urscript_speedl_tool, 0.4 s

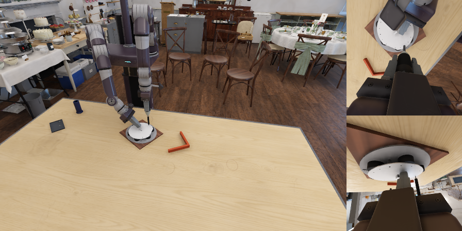R -212 738 887, 65 74 -15, 21 1 98, 0. L -149 612 908, 0 100 -1, -2 1 100, 38. Base. Camera 782, 1 59 80, 100 -2 0

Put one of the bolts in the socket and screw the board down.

speedl(in_tool([0.005, 0.001, 0.003, 0.00, 0.00, 0.00]), a=5) # right
rq_move(255) # right
speedl(in_tool([0.000, 0.000, 0.011, 0.00, 0.00, 0.00]), a=5) # left
rq_move(180) # left
set_base([0.000, 0.000, 0.000])
